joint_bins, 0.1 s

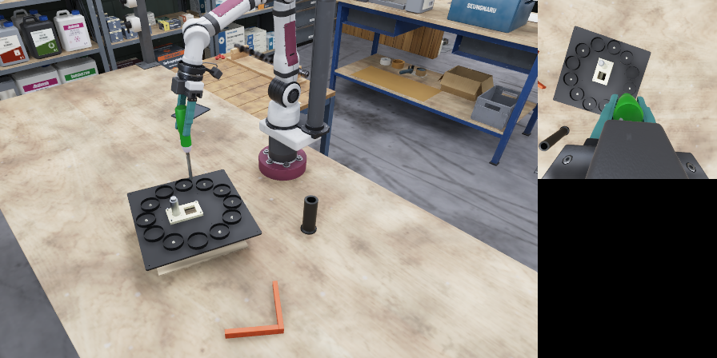R joints 4 -3 114 -17 61 -15, 358 -25 286, 28 -2 -96, -9 -100 0, 34. Camera 798 796 810, -54 -58 -61, -74 67 1

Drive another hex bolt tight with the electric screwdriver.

122 124 136 126 125 140 77
